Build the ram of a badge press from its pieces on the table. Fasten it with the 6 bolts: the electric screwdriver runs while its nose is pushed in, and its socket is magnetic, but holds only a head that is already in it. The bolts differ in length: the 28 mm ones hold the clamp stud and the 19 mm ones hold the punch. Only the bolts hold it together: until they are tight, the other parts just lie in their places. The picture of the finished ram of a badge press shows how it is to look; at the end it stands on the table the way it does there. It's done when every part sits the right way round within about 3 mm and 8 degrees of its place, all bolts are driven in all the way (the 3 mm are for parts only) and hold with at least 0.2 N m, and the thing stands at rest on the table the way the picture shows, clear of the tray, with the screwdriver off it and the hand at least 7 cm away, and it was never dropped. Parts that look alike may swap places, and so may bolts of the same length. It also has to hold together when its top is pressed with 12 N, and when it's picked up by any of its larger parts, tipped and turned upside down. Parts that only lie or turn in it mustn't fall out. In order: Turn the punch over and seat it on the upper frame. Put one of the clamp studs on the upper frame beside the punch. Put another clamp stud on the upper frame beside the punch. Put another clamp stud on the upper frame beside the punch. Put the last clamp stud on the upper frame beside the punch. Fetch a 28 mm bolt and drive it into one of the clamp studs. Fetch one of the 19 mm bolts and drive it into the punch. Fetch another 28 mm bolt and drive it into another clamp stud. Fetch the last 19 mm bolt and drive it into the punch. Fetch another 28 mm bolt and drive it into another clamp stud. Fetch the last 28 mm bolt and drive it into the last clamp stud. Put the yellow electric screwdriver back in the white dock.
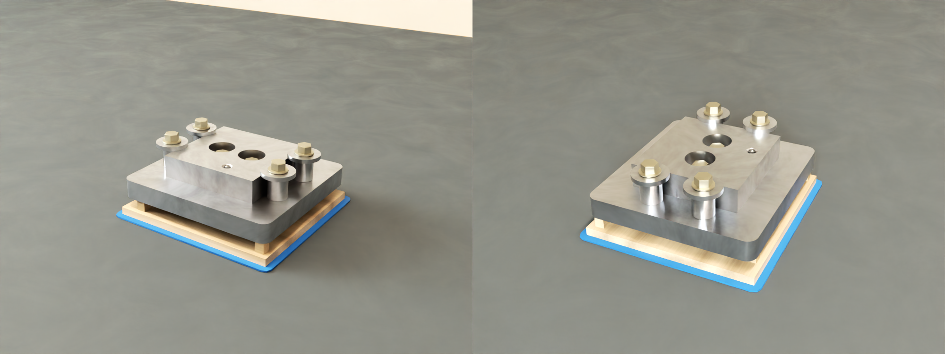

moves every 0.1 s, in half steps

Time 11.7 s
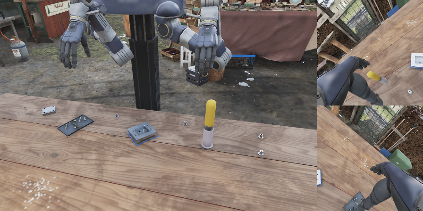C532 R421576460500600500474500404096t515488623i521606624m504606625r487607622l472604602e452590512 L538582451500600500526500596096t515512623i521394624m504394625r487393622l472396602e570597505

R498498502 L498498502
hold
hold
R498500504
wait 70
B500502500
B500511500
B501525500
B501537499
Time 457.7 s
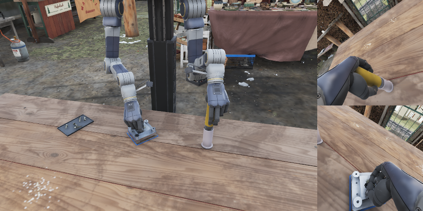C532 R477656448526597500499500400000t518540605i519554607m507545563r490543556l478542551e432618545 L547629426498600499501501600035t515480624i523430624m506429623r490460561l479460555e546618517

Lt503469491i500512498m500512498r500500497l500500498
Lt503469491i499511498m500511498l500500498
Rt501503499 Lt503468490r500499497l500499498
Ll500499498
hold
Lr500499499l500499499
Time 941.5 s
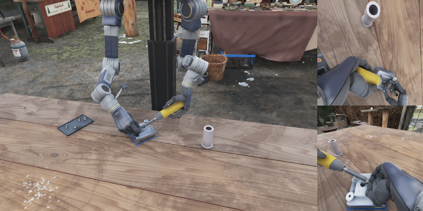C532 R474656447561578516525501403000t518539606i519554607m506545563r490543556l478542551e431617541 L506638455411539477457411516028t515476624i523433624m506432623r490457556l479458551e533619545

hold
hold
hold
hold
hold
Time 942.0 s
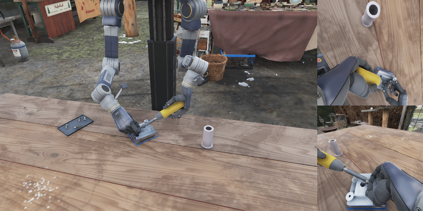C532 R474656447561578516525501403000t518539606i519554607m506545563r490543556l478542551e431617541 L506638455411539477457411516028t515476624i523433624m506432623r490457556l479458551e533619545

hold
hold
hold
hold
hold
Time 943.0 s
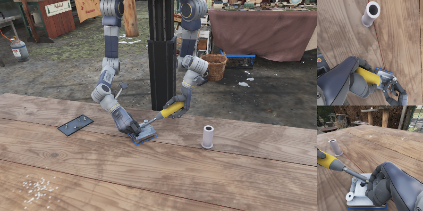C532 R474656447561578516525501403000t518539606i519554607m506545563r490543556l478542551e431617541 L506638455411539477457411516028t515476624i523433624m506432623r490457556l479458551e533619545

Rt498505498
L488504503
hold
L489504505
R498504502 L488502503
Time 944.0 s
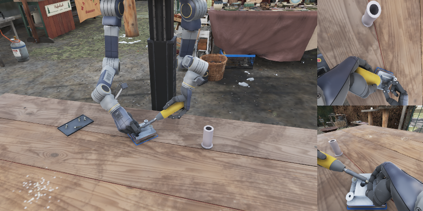C532 R474656447561578516525501403000t518539606i519554607m506545563r490543556l478542551e431617541 L506639455411539477457411516028t515476624i523433624m506432623r490457556l479458551e533619546

hold
L487500506
L487500506
L486498504
L488498501
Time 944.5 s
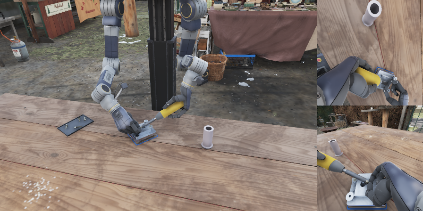C532 R474656447561578516525501403000t518539606i519554607m506545563r490543556l478542551e431617541 L506638456411539477457411516028t515476624i523433624m506432623r490457556l479458551e532619546

L490500499t503474492
L492502499500500500500
L494502501
hold
hold
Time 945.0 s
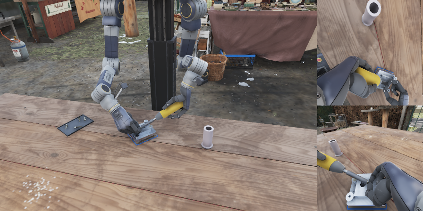C532 R474656447561578516525501403000t518539606i519554607m506545563r490543556l478542551e431617541 L506638455411539477457411515028t515476624i523433624m506432623r490457556l479458551e533619546

hold
hold
hold
hold
hold
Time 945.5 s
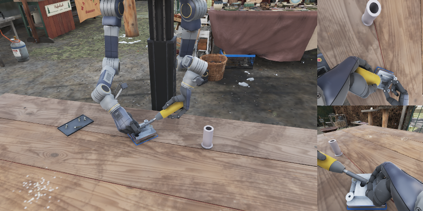C532 R474656447561578516525501403000t518539606i519555607m506545563r490543556l478542551e431617541 L506639455411539477457411515028t515476624i523433624m506432623r490457556l479458551e533619546

hold
hold
hold
hold
hold
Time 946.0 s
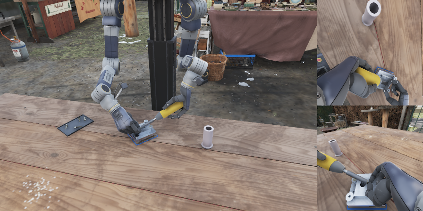C532 R474656447561578516525501403000t518539606i519555607m506545563r490543556l478542551e431617541 L506639455411539477457411515028t515476624i523433624m506432623r490457556l479458551e533619546

hold
hold
hold
hold
hold
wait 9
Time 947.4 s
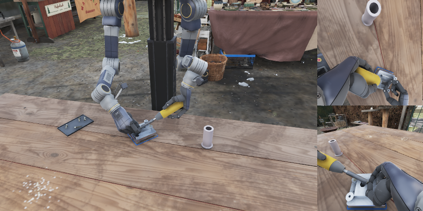C532 R474656447561578516525501403000t518539606i519555607m506545563r490543556l478542551e431617541 L506638455411539477457411515028t515476624i523433624m506432623r490457556l479458551e533619546

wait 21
Li498511497
hold
hold
Lt502474492
hold
hold
hold
hold
hold
hold
Rt499504498
Rt500502499i501497498 L494498503
Rt500499500i500501500 L496498502
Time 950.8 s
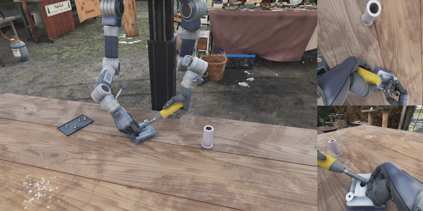C532 R474656447561578516525501403000t518539606i519554607m506545563r490543556l478542551e431617541 L506638455411539477457411515028t515476624i522432624m506432623r490457556l479458551e533619546

Rt500498500i500502500 L496496504
Rt500499500i500501500 L496496504
R500504504t499498500i499502500 L498498504m500511495
Rt499495501i499505501
Rt499490502i498510501m500499505r500500503l500498504 L500498502t501475492
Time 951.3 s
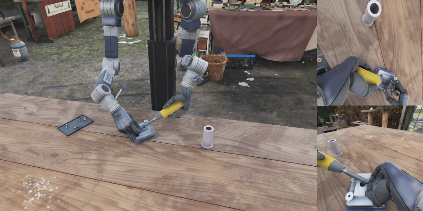C532 R474656447561578516525500403000t518538605i519556606m506545563r490543556l478542551e431617541 L506638456411539477457411515028t515475624i522432624m506432623r490457556l479458551e532619546

Rt499489503i498511502m500499506r500499504l500499503
Rt499490503i499510502m500500506r500498507l501498506
Rt498492501i498508501m500500506r500499504l500500503
Rt498493500i499506501m500500505r499500504l500500503
R500504504t498497500i499502501m500499505r500499504l500499503
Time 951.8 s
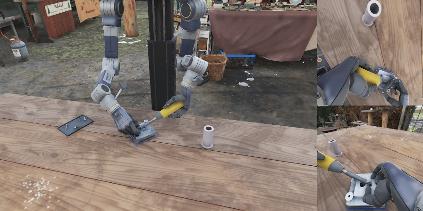C532 R474656447561578516525500403013t518527607i517567607m506544571r490541562l479540557e431617541 L506638456411539477457411515028t515475624i522432624m506432623r490457556l479458551e532619546

Rt499504499i500497500m500500501r500499502l501499502 L500498502
R500504504500500500500t500508499i501494499m500500497r500500498l501500499
Rt500509498i501493498m500500497r500500497
Rm500500497r500500497l501500497
R500498504m500500497r500500497l500500498
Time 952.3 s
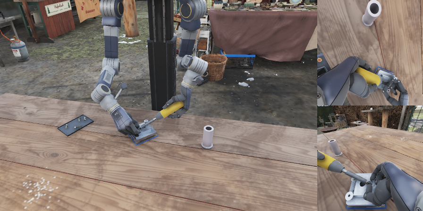C532 R473656447561578516525500403004t518534605i518561605m506543571r490540562l479540557e431617541 L506638456411539477457411515028t515475624i522432624m506432623r490457556l479458551e532619546

R500492502i500498500m500500497l500500498
R498484500t499495502i499504502m500499500r500500499l500500499
R494476499m500500506r500500505l500499504 L504496504m500512495
R483472496i499504502 L509492505
R475472493r500501504l500500504 L511490505
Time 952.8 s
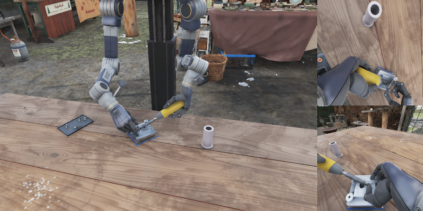C532 R472652447561578516525500403009t517530606i518565607m506543573r490540564l479539558e430617541 L507638456411539477457411515028t515475624i522432624m506432623r490457556l479458551e532619546

R465476492500500498500t500499500r500500502 L513484505
R457480491 L517476506
R451484492500500498500 L517468506498502500500
R449488492500500496500 L513460505498506498500
R447492492 L504456502493514495500
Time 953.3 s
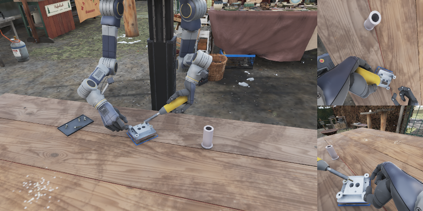C532 R460647444562576516525500403010t517530606i517565608m506544574r490540566l479539560e427615537 L511631457411539479457411517028t515475624i522432624m506432623r490457556l479458551e534619543

R448492490 L494458499487524489500
R448494490502500498500 L481462494480536486500
R446496488t500499500 L471466491476544483500
R446500488500500498500 L467470490474548481500
R450504490500500498500i500501500 L467474490474548481500
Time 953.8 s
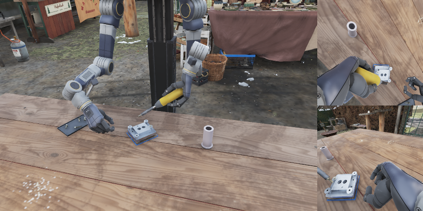C532 R446646440564575516525500403010t517529606i517565608m506544574r490540566l479539560e422612532 L505622455414550501456424547028t515475624i522432624m506432623r490457556l479458551e545620532

R461504492 L469476490474548483500e546492446
R471504495 L469476490472548483500
R484504498500500500500 L471476489472548481500
L467476492474548481500
L467478492474546481500
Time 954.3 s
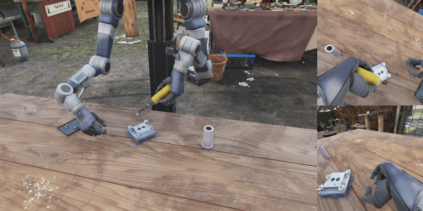C532 R439647438565575516525500403011t517529606i517566608m506544574r490540566l479539560e420610529 L497617453430568523474446580028t515475624i522432624m506432623r490457556l479458551e556616517

R500498502 L465480492474546481500
L465480492474546483500e523472437
L463482494474548483500t502475492
L465482494474548481500
L465482496474546481500
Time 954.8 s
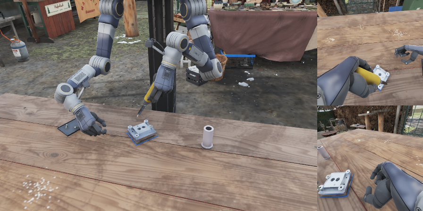C532 R439647438565575516525500403011t517529606i517566608m506544574r490540566l479539560e420610529 L488613451454584530504468595028t515475624i522432624m506432623r490457556l479458551e561609500

L465482494474546483500
L465482494474548483500
L467484494474548481500e500462448
L467486496474548481500
L470488497474546483500
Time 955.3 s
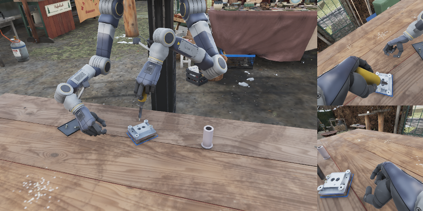C532 R439647438565575516525500403011t517529606i517566608m506544574r490540566l479539560e420609529 L480610448484596522542487590028t515475624i522432624m506432623r490457556l479458551e560599486

L470490499474546483500
L474496499478538484500
L478504499483528490500
L486510500489518495500
L494516503496508496500e502498498
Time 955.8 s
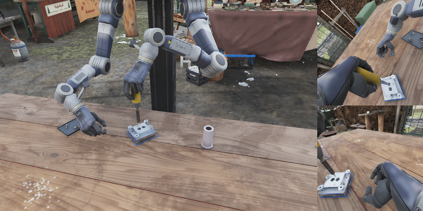C532 R439647438565575516525500403011t517529606i517566608m506544574r490540566l479539560e420609529 L473611447503600504571495571028t515475624i522432624m506432623r490457556l479458551e558595480

L498514502498502498500
L500508502
L500504502
hold
hold
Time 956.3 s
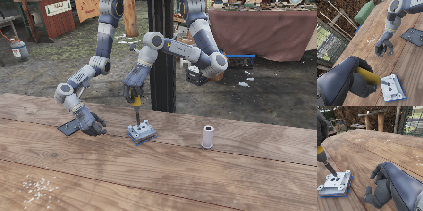C532 R439647438565575516525500403011t517529606i517566608m506544574r490540566l479539560e420610529 L473614447503600503571495570028t515475624i522432624m506432623r490457556l479458551e558595480

L500496504
hold
hold
hold
hold
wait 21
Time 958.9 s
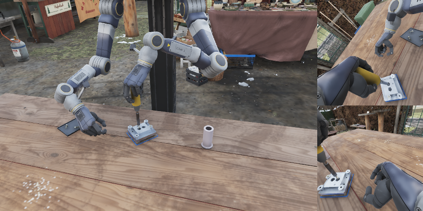C532 R439647438565575516525500403011t517529606i517566608m506544574r490540566l479539560e420610529 L473614447503600504571495570028t515475624i522432624m506432623r490457556l479458551e558595481

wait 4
Li500512497
hold
hold
hold
Lt502475492
hold
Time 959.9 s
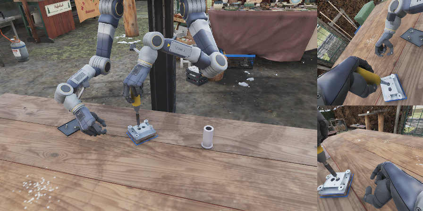C532 R439647438565575516525500403011t517529606i517566608m506544574r490540566l479539560e420610529 L473614447503600504571495570028t515475624i523432624m506432623r490457556l479458551e558595481

hold
hold
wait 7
Lt503475492
Li498512496
hold
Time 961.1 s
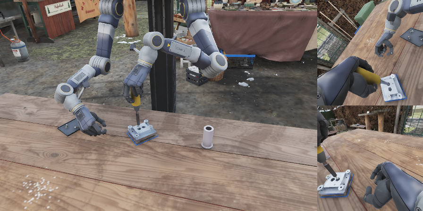C532 R439647438565575516525500403011t517529606i517566608m506544574r490540566l479539560e420610529 L473614447503600504571495570028t516475624i523432624m507432623r490457556l479458551e558595481

Lt502475492
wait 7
Lt501475492
hold
hold
hold
hold
hold
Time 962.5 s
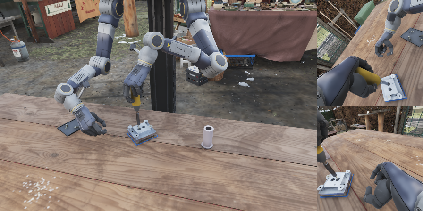C532 R439647438565575516525500403011t517529606i517566608m506544574r490540566l479539560e420610529 L473614447503600504571495570028t516476624i522432624m506432623r490457556l479458551e558595481

hold
hold
hold
hold
hold
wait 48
